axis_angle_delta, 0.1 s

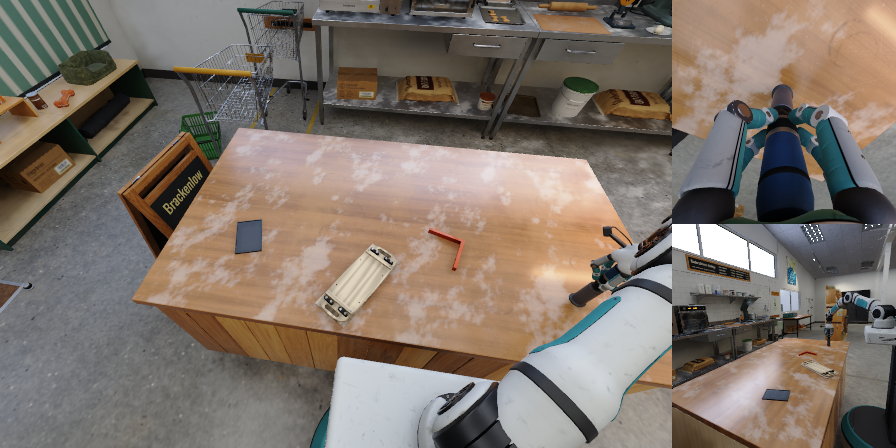R 527 -520 133, 0 0 -100, -43 -90 0, 28, tips 0 -25 146, 21 -7 147, 12 16 146, -12 17 147, -24 -6 146. Base. Camera 18 194 900, 61 9 -78, 15 -99 0

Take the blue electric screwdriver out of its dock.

position: 0.0 0.0 2.3; rotation: -0.87 -0.40 0.29 0.1; gripper: 1.3; thumb: 0.0 3.1 -2.0; index: -4.1 1.4 -3.5; middle: -2.4 -3.2 -3.3; ring: 2.5 -3.5 -3.5; little: 4.1 1.2 -3.3
base: 0.0 0.0 0.0
